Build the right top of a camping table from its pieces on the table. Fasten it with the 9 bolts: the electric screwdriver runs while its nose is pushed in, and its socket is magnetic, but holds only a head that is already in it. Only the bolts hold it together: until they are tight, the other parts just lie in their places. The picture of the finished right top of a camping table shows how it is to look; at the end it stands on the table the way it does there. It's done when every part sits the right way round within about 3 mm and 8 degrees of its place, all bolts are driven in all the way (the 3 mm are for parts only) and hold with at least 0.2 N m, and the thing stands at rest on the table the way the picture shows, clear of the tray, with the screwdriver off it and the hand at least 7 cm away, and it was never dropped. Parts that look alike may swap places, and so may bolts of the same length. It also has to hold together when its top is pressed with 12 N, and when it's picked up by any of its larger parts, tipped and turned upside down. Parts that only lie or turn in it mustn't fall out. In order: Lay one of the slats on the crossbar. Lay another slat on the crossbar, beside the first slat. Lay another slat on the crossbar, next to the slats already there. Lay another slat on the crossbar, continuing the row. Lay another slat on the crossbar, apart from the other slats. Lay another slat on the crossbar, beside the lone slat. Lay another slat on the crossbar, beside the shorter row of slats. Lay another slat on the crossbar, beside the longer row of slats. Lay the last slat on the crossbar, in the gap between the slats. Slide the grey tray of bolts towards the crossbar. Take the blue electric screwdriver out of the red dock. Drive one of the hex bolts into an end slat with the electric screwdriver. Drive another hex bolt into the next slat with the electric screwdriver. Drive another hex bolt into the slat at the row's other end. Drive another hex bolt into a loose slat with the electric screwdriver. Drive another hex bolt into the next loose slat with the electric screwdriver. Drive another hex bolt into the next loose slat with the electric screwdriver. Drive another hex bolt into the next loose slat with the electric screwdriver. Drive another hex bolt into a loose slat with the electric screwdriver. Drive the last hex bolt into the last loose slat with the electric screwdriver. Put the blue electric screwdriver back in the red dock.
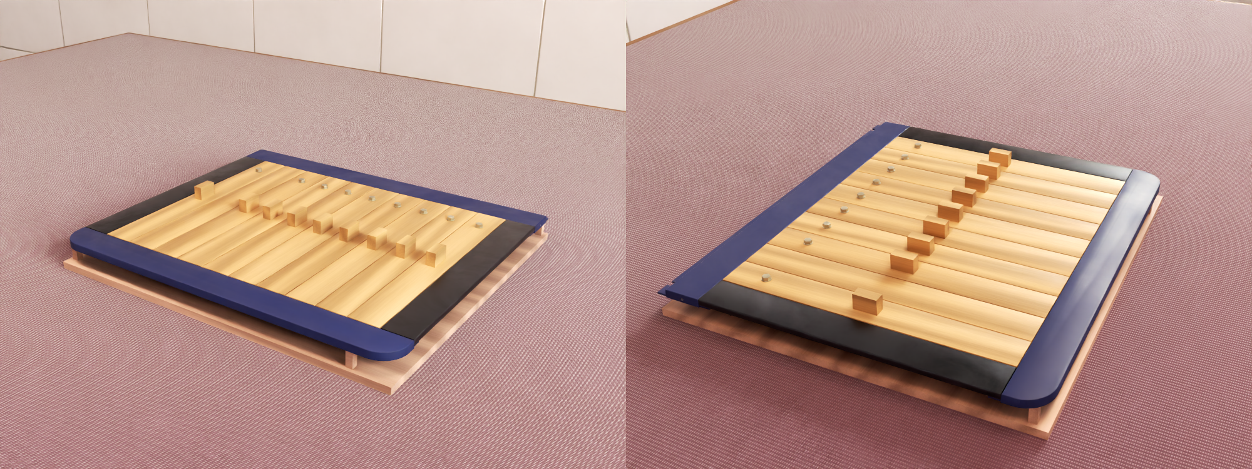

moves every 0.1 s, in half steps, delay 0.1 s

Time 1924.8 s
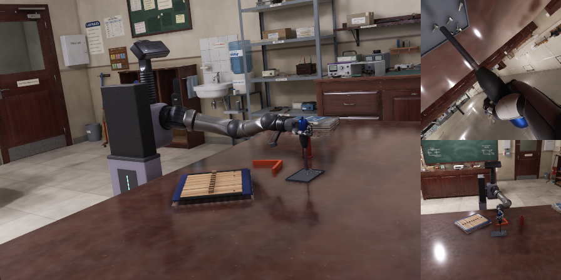C512 R580587658512508401599507512000t513541602i518548603m503536604r490546601e522595763

Rm501498498
Rm500496497
hold
Rm500495497
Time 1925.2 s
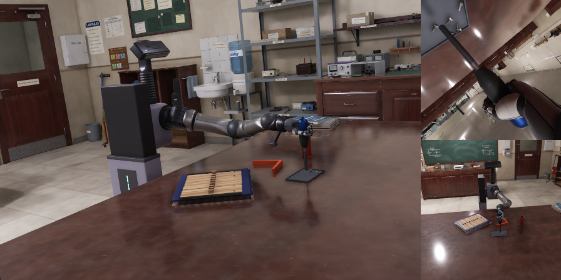C512 R580587658512508401599507512000t514540602i518548603m505536603r490546601e522595763

Rt498510496m500494496
Rm500496498
Rm500501501
Rm500503502
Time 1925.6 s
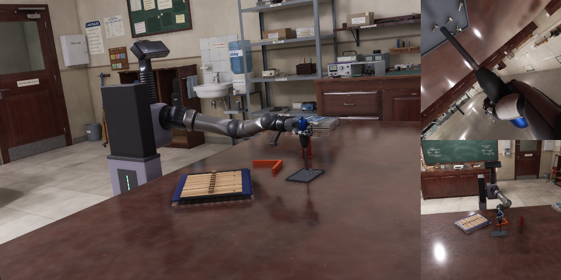C512 R580587658512508401599507512000t513541602i517548603m504534601r490546601e522595763

Rm500503502
Rt499509496m500499500
hold
hold
hold
Rm500500501
hold
hold
Rm500499500
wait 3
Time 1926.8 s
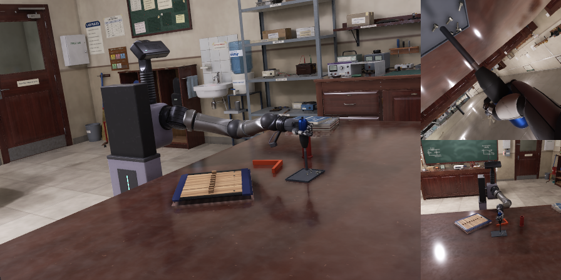C512 R580587658512508401599507512000t513541602i517548603m503535603r490546601e522595763

hold
hold
hold
hold
hold
hold
Rt499508497
hold
hold
hold
hold
hold
hold
hold
hold
hold
hold
hold
Ri500493498
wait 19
Rt500509496
hold
hold
hold
hold
hold
Rm501499499
hold
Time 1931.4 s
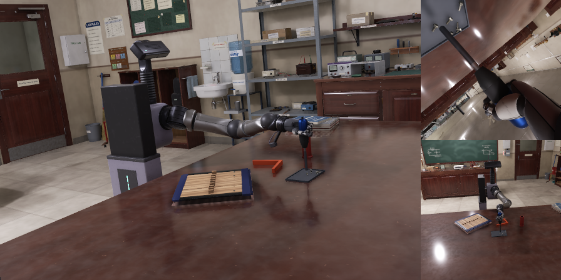C512 R580587658512508401599507512000t513541602i518548603m503535603r490546601e522595763

hold
Rt499508497m500496498
hold
Rm500495497
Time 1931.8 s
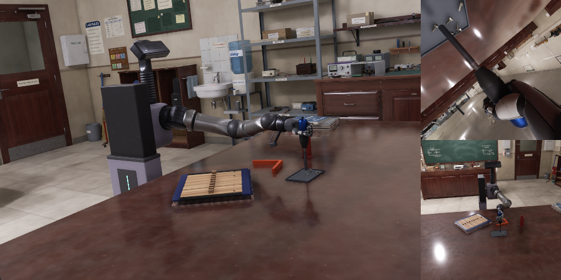C512 R580587658512508401599507512000t514541602i518548603m505535603r490546601e522595763

Rt498509496
hold
Rm500499499
R498496501m500500501
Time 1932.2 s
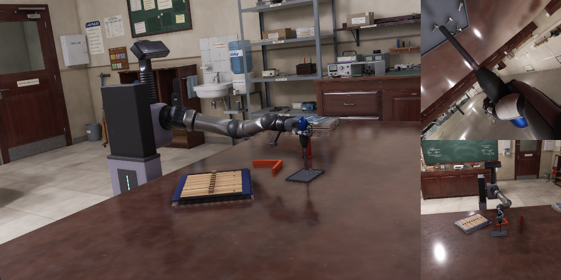C512 R580587658512508401599507512000t513541602i518548603m504534602r490546601e522595763

R491492489503500494500
R484488472507500484500
R472480447510498473500m500499499
R462472427515496461500
R454464413516496456500e478476418
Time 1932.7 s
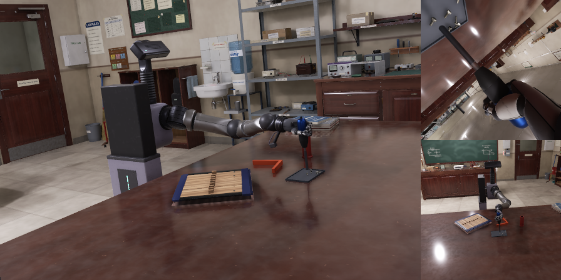C512 R579586654513510401599500513000t513541602i518548603m504535603r490546601e522594759

R450456406516496452500i499493497m500500501
R446450411513500451500
R440446417512502449500t500508497
R433444424510504450500m500499500
